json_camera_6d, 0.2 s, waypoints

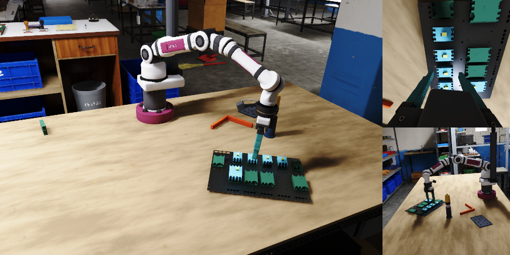R 220 77 1055, -11 87 48, -27 44 -86, 63. Camera 621, 2 -88 -47
{"arm": {"position": [0.220, 0.077, 1.055], "rotation": [0.957, 0.220, -0.189, -0.270, 0.438, -0.858], "gripper": 0.063}}

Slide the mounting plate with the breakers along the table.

{"arm": {"position": [0.215, 0.084, 1.064], "rotation": [0.973, 0.217, -0.073, -0.168, 0.457, -0.874], "gripper": 0.063}}
